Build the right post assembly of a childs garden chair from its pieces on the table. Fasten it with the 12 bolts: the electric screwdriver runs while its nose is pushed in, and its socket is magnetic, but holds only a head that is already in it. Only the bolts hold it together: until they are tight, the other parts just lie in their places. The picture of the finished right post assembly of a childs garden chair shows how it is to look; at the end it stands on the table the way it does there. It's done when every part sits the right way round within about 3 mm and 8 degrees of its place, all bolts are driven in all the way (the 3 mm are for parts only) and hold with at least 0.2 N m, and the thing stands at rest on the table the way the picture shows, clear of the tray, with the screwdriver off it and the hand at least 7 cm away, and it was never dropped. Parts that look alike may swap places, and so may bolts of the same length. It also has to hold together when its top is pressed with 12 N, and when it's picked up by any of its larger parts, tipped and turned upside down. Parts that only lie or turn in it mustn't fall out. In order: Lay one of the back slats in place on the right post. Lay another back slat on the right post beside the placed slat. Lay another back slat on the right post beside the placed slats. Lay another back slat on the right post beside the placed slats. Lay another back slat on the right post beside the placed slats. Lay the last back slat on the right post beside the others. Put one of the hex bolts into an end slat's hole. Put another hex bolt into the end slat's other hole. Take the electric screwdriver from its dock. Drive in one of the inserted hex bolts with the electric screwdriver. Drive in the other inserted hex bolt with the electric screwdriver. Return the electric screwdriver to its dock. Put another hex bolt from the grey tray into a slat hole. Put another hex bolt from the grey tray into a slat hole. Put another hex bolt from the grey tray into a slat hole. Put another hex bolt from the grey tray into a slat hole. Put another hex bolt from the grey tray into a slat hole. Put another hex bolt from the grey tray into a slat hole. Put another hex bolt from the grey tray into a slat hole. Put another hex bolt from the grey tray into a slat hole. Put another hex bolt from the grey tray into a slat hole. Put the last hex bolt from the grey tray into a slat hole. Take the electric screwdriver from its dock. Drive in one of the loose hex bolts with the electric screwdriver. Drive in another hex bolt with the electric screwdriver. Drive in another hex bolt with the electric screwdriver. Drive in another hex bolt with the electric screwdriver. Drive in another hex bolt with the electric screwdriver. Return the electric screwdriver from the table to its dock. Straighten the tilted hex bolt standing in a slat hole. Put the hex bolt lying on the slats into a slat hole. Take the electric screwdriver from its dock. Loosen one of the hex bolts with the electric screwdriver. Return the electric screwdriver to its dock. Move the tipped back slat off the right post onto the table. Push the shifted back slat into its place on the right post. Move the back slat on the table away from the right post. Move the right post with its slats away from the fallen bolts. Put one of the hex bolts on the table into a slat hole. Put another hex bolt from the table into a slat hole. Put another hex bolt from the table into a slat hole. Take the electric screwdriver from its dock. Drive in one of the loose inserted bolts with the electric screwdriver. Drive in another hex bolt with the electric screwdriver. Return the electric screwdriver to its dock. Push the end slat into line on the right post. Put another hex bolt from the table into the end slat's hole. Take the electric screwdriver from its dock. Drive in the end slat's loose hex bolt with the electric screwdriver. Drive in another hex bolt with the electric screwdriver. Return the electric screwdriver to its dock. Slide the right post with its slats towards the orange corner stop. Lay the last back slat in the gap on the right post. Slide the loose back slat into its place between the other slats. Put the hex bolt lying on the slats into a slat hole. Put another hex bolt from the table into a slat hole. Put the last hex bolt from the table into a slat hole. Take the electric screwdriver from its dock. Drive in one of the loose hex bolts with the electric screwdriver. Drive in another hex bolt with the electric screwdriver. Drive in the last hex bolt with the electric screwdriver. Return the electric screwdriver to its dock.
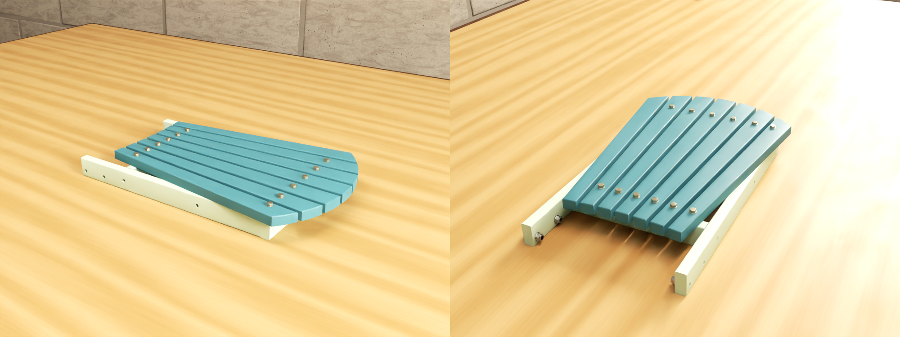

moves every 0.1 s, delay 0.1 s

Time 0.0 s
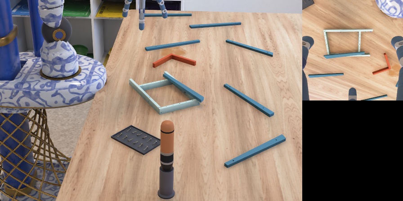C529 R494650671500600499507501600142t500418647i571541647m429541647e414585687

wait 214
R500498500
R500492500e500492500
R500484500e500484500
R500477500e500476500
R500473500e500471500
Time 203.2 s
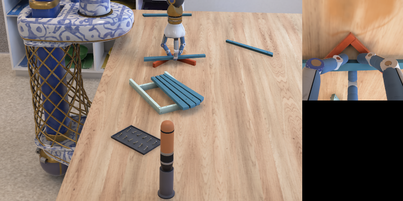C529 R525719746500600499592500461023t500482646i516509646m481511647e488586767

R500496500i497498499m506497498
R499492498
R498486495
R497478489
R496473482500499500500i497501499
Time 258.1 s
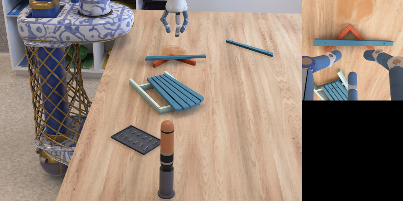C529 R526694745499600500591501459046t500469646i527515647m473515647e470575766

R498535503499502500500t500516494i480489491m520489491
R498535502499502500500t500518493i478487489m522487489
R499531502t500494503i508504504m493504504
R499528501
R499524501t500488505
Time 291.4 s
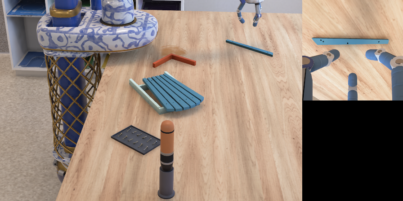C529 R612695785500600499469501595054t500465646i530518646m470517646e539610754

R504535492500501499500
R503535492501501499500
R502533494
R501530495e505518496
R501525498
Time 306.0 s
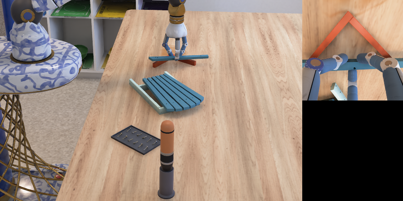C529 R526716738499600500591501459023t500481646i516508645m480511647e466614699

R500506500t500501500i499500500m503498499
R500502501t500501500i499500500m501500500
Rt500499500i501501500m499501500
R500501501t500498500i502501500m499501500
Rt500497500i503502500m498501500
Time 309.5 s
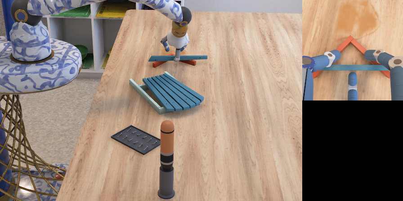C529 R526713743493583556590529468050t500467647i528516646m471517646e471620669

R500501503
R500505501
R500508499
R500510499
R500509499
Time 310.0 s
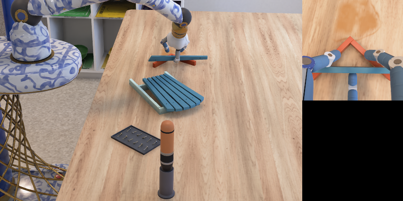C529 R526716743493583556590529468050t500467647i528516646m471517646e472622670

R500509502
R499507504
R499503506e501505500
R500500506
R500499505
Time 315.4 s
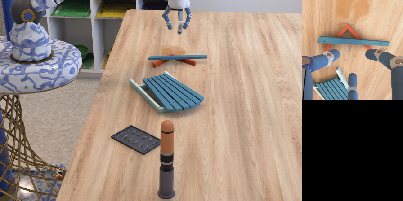C529 R528687745499600501592501460054t500465647i530517646m469518647e462608702

hold
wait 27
Rt500501500m501499500
R499506501500501500500t500505500i496498500m504498500
R497516502500502500500
R496526502499503500500t500504500i496498500m504498500
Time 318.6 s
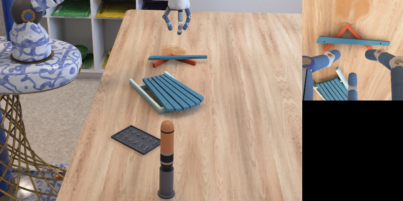C529 R528690745499600500591501459047t500469647i528516646m472516646e462608702

R496533502499504499500t500504499i496497499m505497499
R496536502499505499500t500510497i488493496m513492496
R496536503500504500500t500515495i482489492m519489492
R496533502500503500500t500497501i502501501m497501501
R497530501i509505504
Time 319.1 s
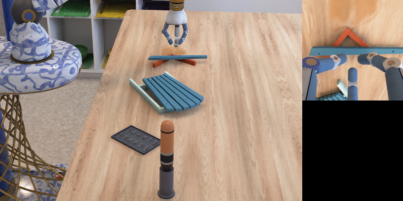C529 R526706746499600499589501453017t500481643i514508641m487508642e463613704

R498525500
R499520500m495503502
R500516500
R500512500
R500507500
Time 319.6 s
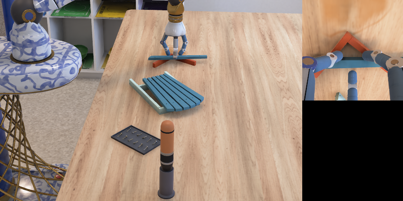C529 R525718746499600499588500453042t500471646i525514647m475514647e465619706

hold
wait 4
Rt500501501i499499501m503499500
Rt500507501i494497501m507496500
Rt500506500i496497500m505497499
Rt500505498i494496498m506497498
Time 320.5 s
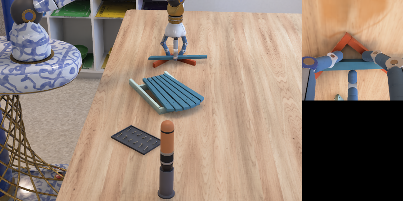C529 R526718746500600500588500453038t500472647i524514647m477513647e465619706

Rt500504498i493496498m506497498
hold
hold
hold
hold
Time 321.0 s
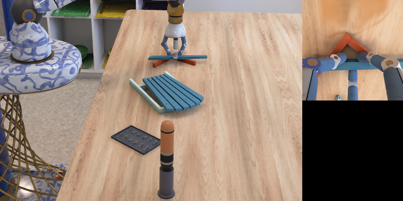C529 R525719746499600499588500453026t500478646i518509645m482511646e466620706

Ri498500499
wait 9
R500499500
R500498500
R500497500
R500495499
R499490497m504497498
R498484494e498487491
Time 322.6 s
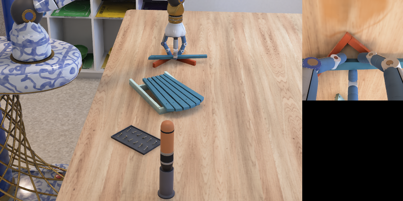C529 R525717746499600499588500453026t500478646i518509645m482511646e465618705

R496476487
R494472479500498500500
R489473469500489500500
R486479459500478501500
R484487452500471501500
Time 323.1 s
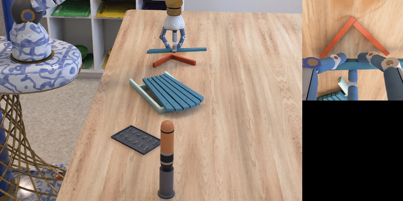C529 R522706735500600499593499462026t500478646i518509645m482511646e462603694

R483495450500467501500
R482498449500465501500
R482499449500465502500
R482500449500465501500
R483500450500465501500e488490459
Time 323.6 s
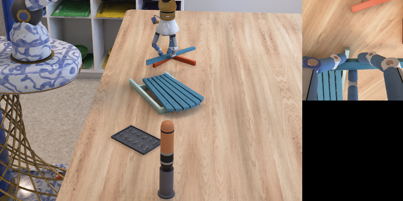C529 R516703711500600500599500515026t500478646i518509645m482511646e458594678

R482500449500465501500
R482500449500466501500
R482501450499466501500
R484500451499467501500
R485499454500469501500
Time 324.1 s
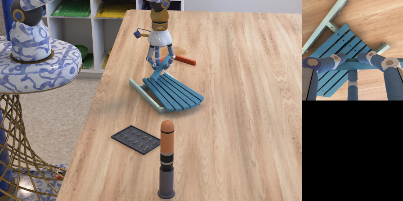C529 R507704682500600499567501575026t500479646i518509645m482511646e450589654

R485499458500471501500
R486500462500474500500
R488502466500477500500e485503474
R491503471500484500500
R492504476500491501500
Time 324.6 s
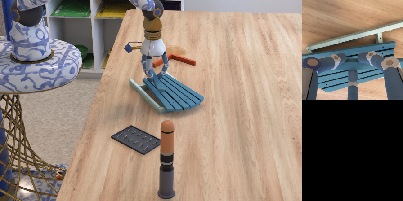C529 R502704663500600500528500596026t500479646i518509645m482511646e443589642

R494507483
R496509489
R498506494499500500500
R499502498
hold
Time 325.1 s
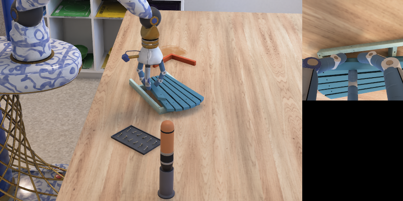C529 R499707655499600499520501598026t500479646i518509645m482511646e441590637

hold
hold
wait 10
R500500500501500499500
R499502500502500495500
R498505499502500490500
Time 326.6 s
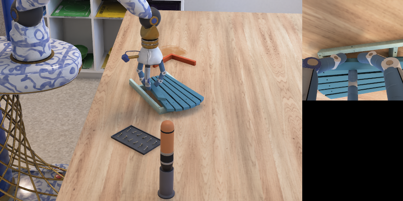C529 R500707655500600499520501598026t500479646i518509645m482511646e441590637

R497506499503500487500
R496505499503499486500
R496505499503500487500
R496506500503500487500
R497507499503500487500
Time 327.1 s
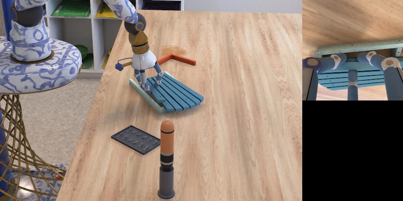C529 R499710655523597506519490598025t500479646i518509645m482511646e435586637

R497506500503500487500
R496508501503500491500
R497509500502500494500i497501500
R498509499
R499506499
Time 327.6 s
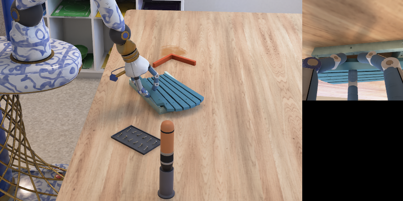C529 R498714655538592511517482597025t500479646i518509645m482511646e439584644

R500503499499500500500
hold
R500500501
hold
hold
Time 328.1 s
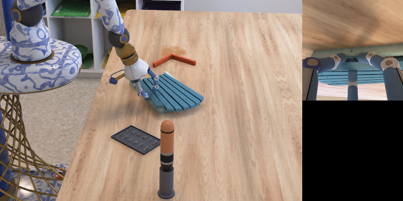C529 R497716655539592511516482597025t500479646i517509646m482511646e441584647

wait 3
R500501500
R500502500
R500502500
Ri498500499
R500501500
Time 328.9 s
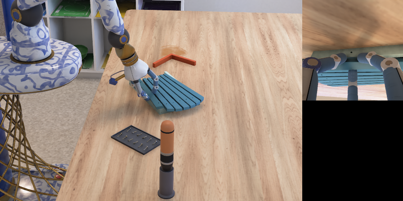C529 R498717655539592511516482597025t500479646i517509646m482511646e442584648

hold
hold
R500500499
hold
R500500500
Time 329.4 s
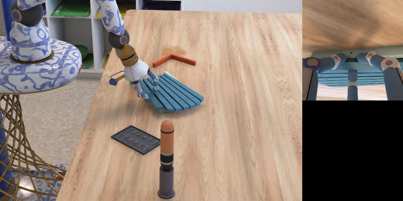C529 R498717654539592511516482597025t500479646i517508645m482511646e442585648

hold
hold
R500500500
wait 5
Ri499501500m503498499
R500499500t500499500i501502500m501499499
Rt500497501i504504501m498501500
